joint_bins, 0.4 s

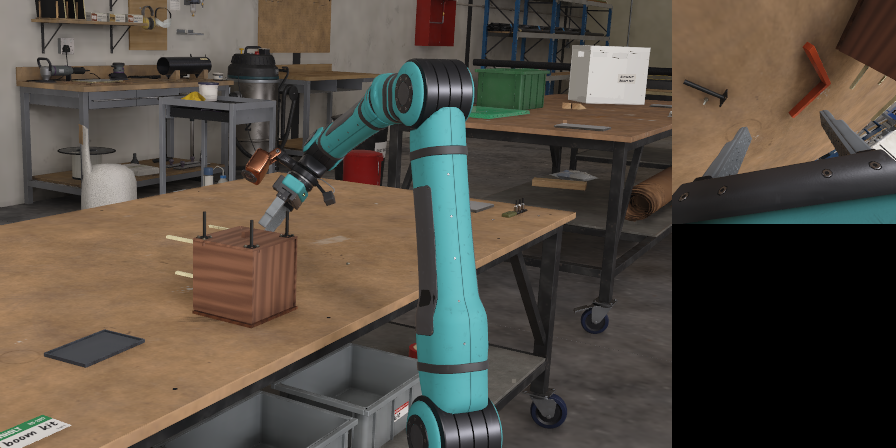R joints 37 9 103 41 76 -71, 672 -282 116, 34 53 -78, -43 82 38, 90. Base. Camera -501 1337 555, 51 -83 -21, -85 -53 3

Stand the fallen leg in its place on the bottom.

141 152 122 155 136 13 209 128 128 128
